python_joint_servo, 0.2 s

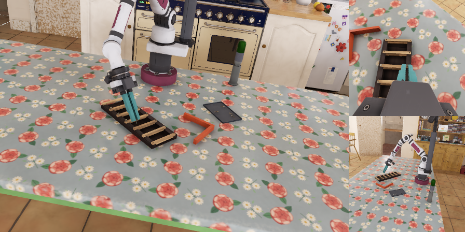R joints 16 45 102 50 43 -127, 472 -3 58, 32 45 -83, 75 -66 -7, 6. Camera 1395 191 644, -86 -6 -51, -13 98 12
arm.servo_j([0.281, 0.789, 1.783, 0.873, 0.753, -2.210])
arm.gripper.move(0.006)

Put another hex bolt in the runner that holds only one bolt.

arm.servo_j([0.283, 0.812, 1.774, 0.904, 0.730, -2.268])
arm.gripper.move(0.005)
